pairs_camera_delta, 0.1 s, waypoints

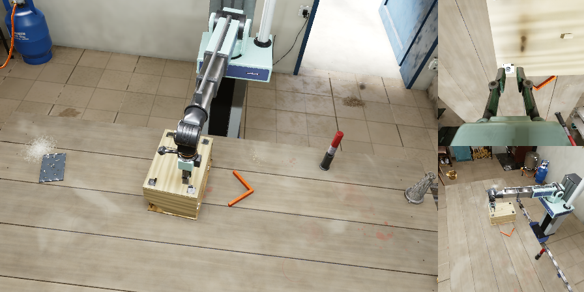R -118 115 1375, -8 66 75, 19 -73 66, 22. Base. Camera 1339, 8 -65 -75

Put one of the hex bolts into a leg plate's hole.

position x=-1 y=+0 z=+0 rotation rx=+0.1 ry=-0.1 rz=+0.1 | base forward=+0 left=-64 turn_left=-0.1
